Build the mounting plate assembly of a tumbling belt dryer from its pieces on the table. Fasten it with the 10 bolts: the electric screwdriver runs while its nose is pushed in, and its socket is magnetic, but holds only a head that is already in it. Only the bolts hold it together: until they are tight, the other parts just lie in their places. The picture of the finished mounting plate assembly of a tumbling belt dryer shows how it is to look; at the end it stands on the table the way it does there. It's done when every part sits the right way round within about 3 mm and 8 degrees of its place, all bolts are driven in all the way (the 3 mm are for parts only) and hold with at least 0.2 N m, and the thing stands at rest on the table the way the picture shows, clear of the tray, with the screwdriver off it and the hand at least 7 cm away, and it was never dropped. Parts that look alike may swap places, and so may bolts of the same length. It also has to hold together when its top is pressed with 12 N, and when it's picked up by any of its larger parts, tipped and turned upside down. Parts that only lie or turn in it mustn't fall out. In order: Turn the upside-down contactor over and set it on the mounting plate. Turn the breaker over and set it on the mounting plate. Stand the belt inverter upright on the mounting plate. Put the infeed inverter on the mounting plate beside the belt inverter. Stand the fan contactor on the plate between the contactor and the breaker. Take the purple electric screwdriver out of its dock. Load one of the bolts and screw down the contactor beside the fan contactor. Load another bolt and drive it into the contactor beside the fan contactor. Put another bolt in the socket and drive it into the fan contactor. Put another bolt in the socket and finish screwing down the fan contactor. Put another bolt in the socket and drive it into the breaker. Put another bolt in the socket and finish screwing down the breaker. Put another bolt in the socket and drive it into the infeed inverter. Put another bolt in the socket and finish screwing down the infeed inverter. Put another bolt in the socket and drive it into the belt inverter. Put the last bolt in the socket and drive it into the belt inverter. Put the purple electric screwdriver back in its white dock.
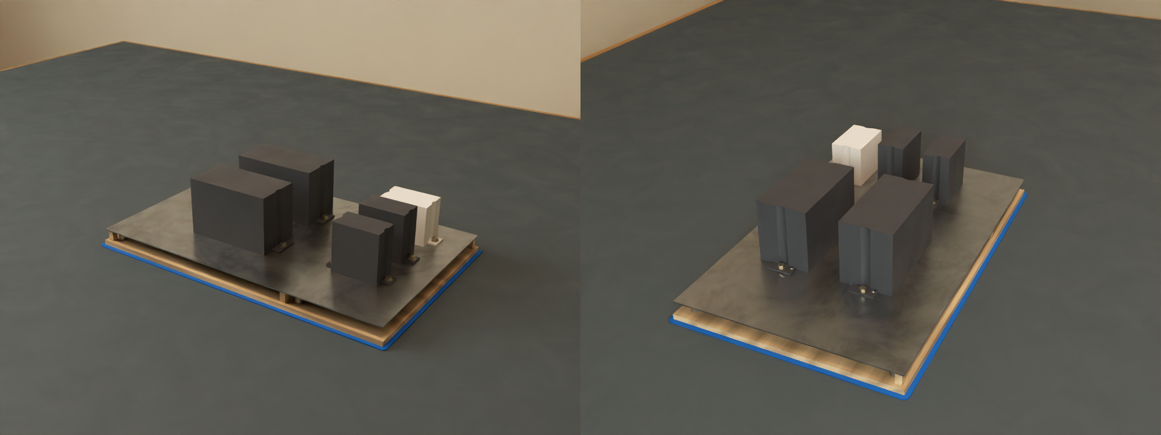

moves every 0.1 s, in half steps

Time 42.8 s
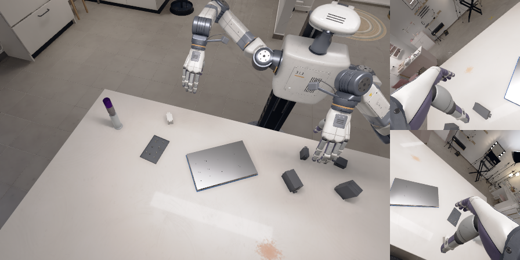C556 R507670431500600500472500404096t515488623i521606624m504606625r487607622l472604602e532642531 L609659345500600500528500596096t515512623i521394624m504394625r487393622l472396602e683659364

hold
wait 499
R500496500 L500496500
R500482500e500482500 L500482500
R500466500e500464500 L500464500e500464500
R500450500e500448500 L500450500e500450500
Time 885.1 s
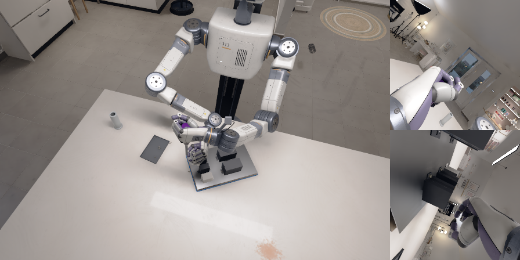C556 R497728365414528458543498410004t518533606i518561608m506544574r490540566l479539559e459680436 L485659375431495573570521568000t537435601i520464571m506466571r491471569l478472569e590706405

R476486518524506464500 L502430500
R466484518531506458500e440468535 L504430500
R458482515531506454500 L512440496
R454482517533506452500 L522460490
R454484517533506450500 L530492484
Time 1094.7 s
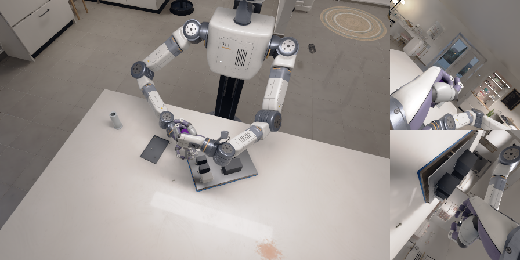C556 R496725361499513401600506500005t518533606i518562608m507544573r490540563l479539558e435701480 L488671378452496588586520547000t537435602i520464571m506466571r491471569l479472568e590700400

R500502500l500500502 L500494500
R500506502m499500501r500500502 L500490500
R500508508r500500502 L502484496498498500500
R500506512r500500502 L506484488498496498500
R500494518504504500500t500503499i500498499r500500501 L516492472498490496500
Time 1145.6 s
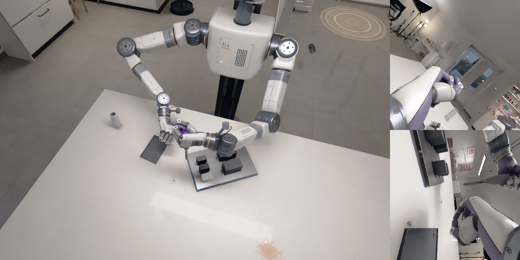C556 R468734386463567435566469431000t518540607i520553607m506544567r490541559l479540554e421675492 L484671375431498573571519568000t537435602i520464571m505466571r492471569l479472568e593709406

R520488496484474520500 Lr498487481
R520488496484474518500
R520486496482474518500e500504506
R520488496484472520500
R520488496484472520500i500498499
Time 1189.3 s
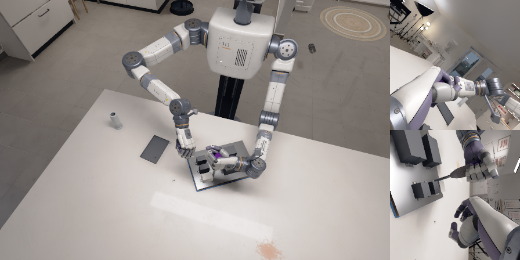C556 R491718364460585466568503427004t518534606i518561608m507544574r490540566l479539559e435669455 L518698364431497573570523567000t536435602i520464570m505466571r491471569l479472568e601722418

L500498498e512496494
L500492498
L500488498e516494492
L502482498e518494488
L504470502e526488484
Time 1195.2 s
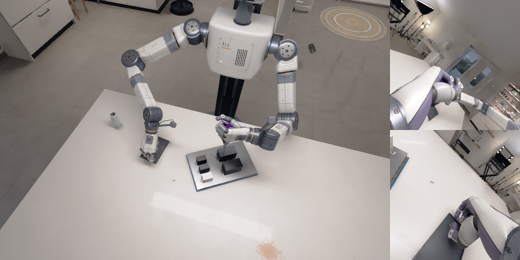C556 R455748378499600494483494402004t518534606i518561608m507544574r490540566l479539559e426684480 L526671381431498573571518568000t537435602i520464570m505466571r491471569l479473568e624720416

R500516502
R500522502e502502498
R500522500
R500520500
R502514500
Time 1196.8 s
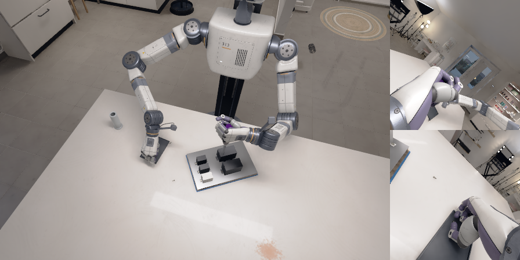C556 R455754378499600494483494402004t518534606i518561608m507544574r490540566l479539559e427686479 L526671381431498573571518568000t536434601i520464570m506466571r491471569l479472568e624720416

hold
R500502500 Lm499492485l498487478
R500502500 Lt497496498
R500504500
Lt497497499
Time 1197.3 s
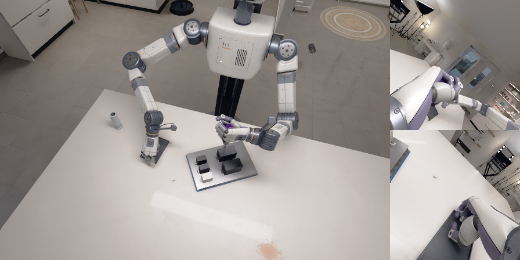C556 R455754378499600494483494402004t518534606i518561608m507544574r490540566l479539559e427686479 L526671381431498573571518568000t536434601i520464570m505466571r492471569l479472568e624720416

R500504502
hold
R500500500
hold
hold
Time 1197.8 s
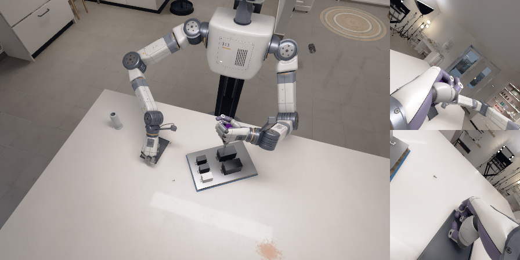C556 R455755378499600494483494402004t518534606i518561608m507544574r490540566l479539559e428687479 L526671381431498573571518568000t536435602i520464570m505466571r491471569l479472568e624720416

Rt500499500
Lt498496498m500492485
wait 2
Ll498487479
Lr498487481
R500498500
R500498498
R498498492
R498498488
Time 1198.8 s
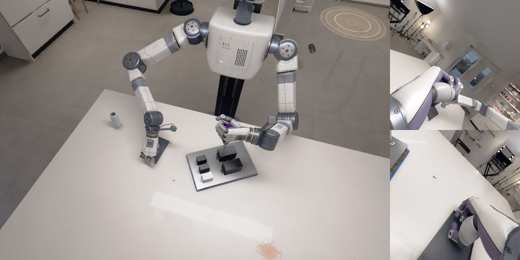C556 R455754377499600494483494402004t518533606i518561608m507544574r490540566l479539559e428687478 L526671381431498573571518568000t536435602i520464570m505466571r491471569l479472568e624720416

R496498486
R496500488
R496500488
R498496488i499502501
R498490490
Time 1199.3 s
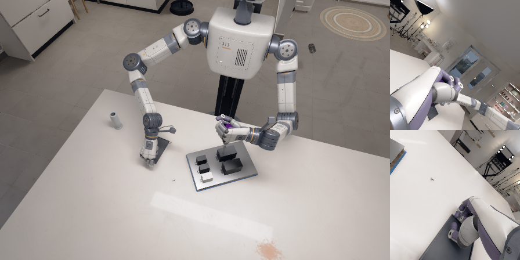C556 R454754374499600494483494402004t518533606i518561608m507544574r490540566l479539559e429687476 L526671381431498573571518568000t536435602i520464570m505466571r491471569l479472568e624720416

R500482496
R500472500
R500468500
R502472500
R502480500
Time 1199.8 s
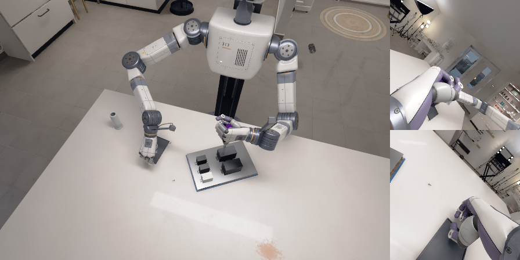C556 R455747373499600494483494402004t518533606i518561608m507544574r490540566l479539559e428684476 L526671381431498573571518568000t536435602i520464570m505466571r491471569l479472568e624720416

hold
hold
R500500500
Ll499487478
hold
hold
hold
hold
hold
hold
Lm501492485
hold
hold
hold
hold
Lm500492485
hold
Li501493486l498487479
hold
hold
Lm499492485
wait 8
Lm500492485
hold
hold
hold
hold
hold
hold
Li502493485
hold
hold
hold
hold
Lt497495497
Lr499487480
hold
hold
hold
hold
hold
hold
Lt498496498m501492485
Li501493485
hold
hold
hold
Lm500492485
Lr498487481
hold
hold
Lm499492485
hold
hold
hold
hold
R500496500500504498500
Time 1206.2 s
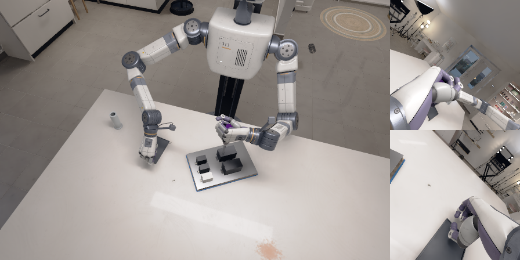C556 R455747373499600494483494402004t518533606i518561608m507544574r490540566l479539559e428684476 L526671381431498573571518568000t537435602i520464570m505466571r491471569l479472568e624720416

R500492500502510498500
R500484502506520496500 Ll498487478
R498474502510530494500
R498466500514540490500
R498464498516546490500
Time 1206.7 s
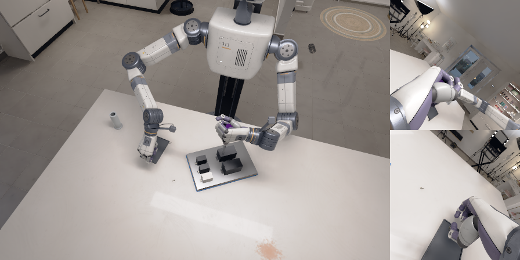C556 R454742374503600500463501407005t518533606i518561608m507544574r490540566l479539559e429683473 L526671381431498573571518568000t537435602i520464570m505466571r491471569l479473568e624720416

R498462498518548490500e513484460 Lm500492485
R498458500518550488500
R496458500518550488500
R496460500518550490500
R496464500518550492500
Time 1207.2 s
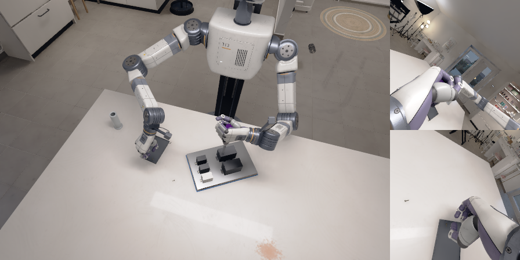C556 R454732374516598511428519433005t518533606i518561608m507544574r490540566l479539559e432680463 L526671381431498573571519568000t537435602i520464570m505466571r491471569l479473568e624720416

R496470502518552492500
R494482506514552496500 Ll499487478
R494494508510552502500e518494472
R496512510508552510500
R498526508508550514500
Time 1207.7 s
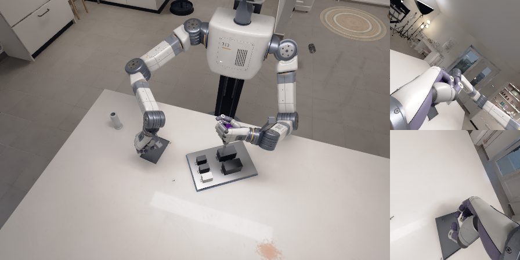C556 R453728376523597512407525474005t518533606i518561608m507544574r490540566l479539559e437679455 L526671381431498573571519568000t537435602i520464570m505466571r491471569l479472568e624720416

R500536506506552516500
R500538504506550516500
R500540504506552518500
R500540504506550518500
R502542502504548518500
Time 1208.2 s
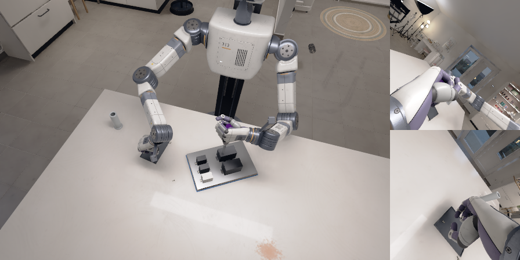C556 R453738377513599509403511520005t518533606i518561608m507544574r490540566l479539559e447684447 L526671381431498573571518568000t537435602i520464570m505466571r491471569l479472568e624720416

R500542502504546516500e544514469
R500538502504538514500
R500532502502528510500 Ll498487479
R500524502502518506500
R500518500
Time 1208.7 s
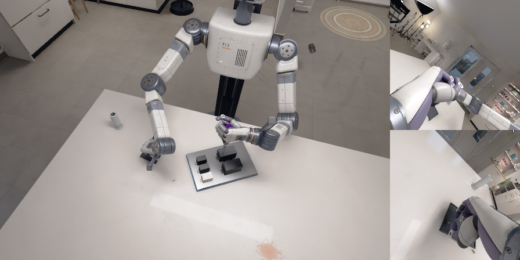C556 R452747377506599509412501548005t518533606i518561608m507544574r490540566l479539559e456688441 L526671381431498573571518568000t537435602i520464570m505466571r491471569l479472568e624720416

R500510500500504502500
R500504500
Lm501492486
hold
hold
Li501493486
hold
Lm500492485
hold
hold
hold
Lr499487481
Lm499492485
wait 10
Lr498487481
Lt497495498m500492485
hold
hold
hold
hold
Li502493485
hold
hold
Lt497495497
hold
hold
hold
Lt498495497
hold
hold
hold
hold
hold
hold
Li501493485
hold
hold
hold
hold
hold
Lm501492486
Lt497496496l499487478
Lr499487481
hold
Lt498496498
Lm500492485
Lt498497499
hold
hold
Lt498496499m499492485
hold
Ll498487479
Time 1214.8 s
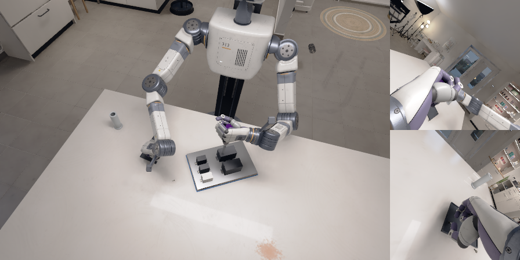C556 R452749377505599509413500549005t518533606i518561608m507544574r490540566l479539559e457688440 L526671381431498573571518568000t536435601i520464570m505466571r491471569l479472568e624720416

hold
Lr498487481
hold
hold
hold
hold
Lt497496497
hold
hold
hold
hold
hold
hold
hold
Lm500492485
hold
Lt498497499
hold
hold
hold
hold
hold
hold
hold
hold
hold
hold
hold
Lt498496498
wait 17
Lt497495498m501492486
hold
hold
hold
Lt497495497
Lm500492485
hold
hold
hold
Lt498495497m499492486
hold
Lr499487481
hold
hold
hold
hold
hold
hold
hold
Lm500492485
hold
hold
Lt497495496
hold
hold
hold
Lt498496498r498487481
hold
Lt498497498
Lt498497498
hold
Lt498497499
Li502493486l498487479
hold
hold
hold
hold
hold
hold
hold
hold
hold
hold
hold
hold
Li501493485
hold
hold
hold
hold
Ll498487478
hold
hold
Lt497496498
hold
hold
hold
hold
hold
Ll499487478
R500498500500496496500
R500496500502490494500
R498494500504480488500
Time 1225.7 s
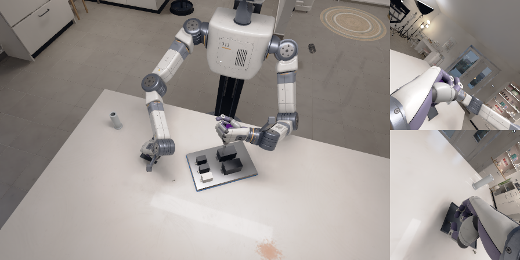C556 R452748377508599511411502545005t518533606i518561608m507544574r490540566l479539559e457688441 L526671381431498573571518568000t536435601i520464570m505466571r491471569l479472568e624720416

R498494500504470482500
R496492498504462476500
R496492498506456472500
R496490496508452472500
R498490496508452472500 Lt498495498
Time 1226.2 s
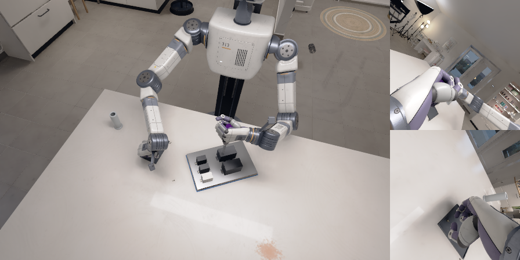C556 R452746377523595522403521511005t518533606i518561608m507544574r490540566l479539559e451686444 L526671381431498573571518568000t536435601i520464570m505466571r491471569l479472568e624720416

R498490496506452470500
R498492498506452470500
R498490498506452470500e486484506 Lr499487481l498487479
R498490498508452470500
R498490496508452472500
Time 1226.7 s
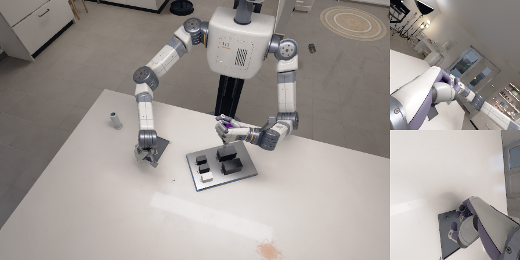C556 R452743377534585540415546474005t518533606i518561608m507544574r490540566l479539559e447683446 L526671381431498573571518568000t536435602i520464570m505466571r491471569l479472568e624720416

R500492496506452470500
R502490496506452470500
R500490498506452470500
R502490498508452472500
R502490496508450472500
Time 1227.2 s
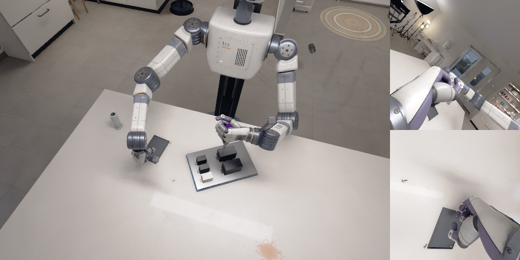C556 R452740376533573560447567448005t518533606i518561608m507544574r490540566l479539559e449681444 L526671381431498573571518568000t536435602i520464570m505466571r491471569l479472568e624720416

R502492496506452472500
R502492498506452470500
R502490500504452472500
R504490498500450476500
R504492498492450478500 Lt498495497
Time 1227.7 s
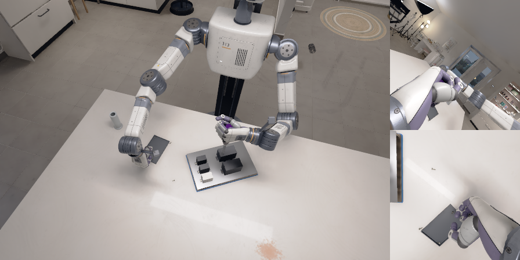C556 R453738376520564574490576436005t518533606i518561608m507544574r490540566l479539559e458678436 L526671381431498573571518568000t536435602i520464570m505466571r491471569l479472568e624720416

R504492498486452480500
R502494500480452484500 Lm501492485
R502498502474452486500
R502502504472454486500e451516541
R502506504472454484500
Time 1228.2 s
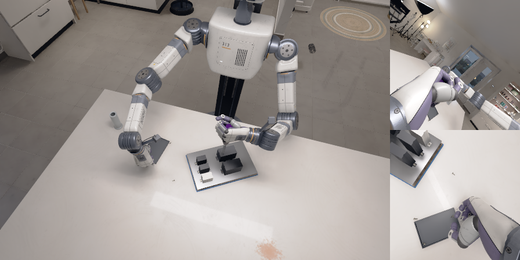C556 R452738376500577564529561427005t518533606i518561608m507544574r490540566l479539559e451680442 L526671381431498573571518568000t537435602i520464570m506466571r492471569l479472568e624720416

R502508504470454484500 Lr498487481
R504508504470454484500 Lm500492485
R502508504470454486500
R502508506472454486500
R500508506472454486500
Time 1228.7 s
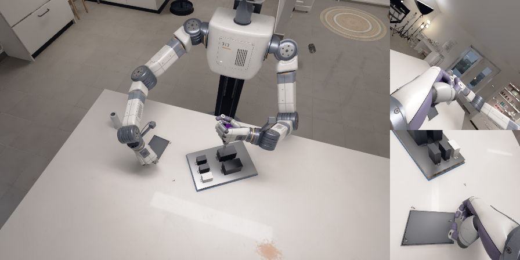C556 R453741376489591540566536434005t518533606i518561608m507544574r490540566l479539559e444685451 L526671381431498573571519568000t537435602i520464570m506466571r491471569l479472568e624720416

R502508506472454484500 Lm499492485
R500510506472454484500
R500508506470454486500 Lt497496496
R498508506470454486500
R498510506472454486500e494508514
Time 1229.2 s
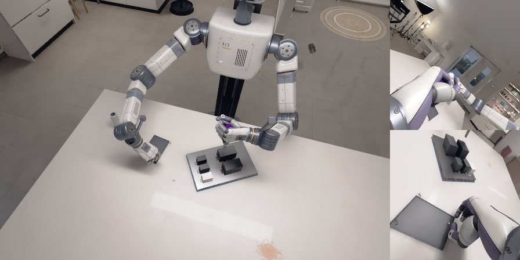C556 R453743376492599511591512460005t518533606i518561608m507544574r490540566l479539559e441690457 L526671381431498573571518568000t536434600i520464570m505466571r491471569l479472568e624720416

R498512504474456486500
R498516504474458486500 Lt498496499
R500518504478466488500
R500518502484474492500 Lt498497499
R500516502492484496500
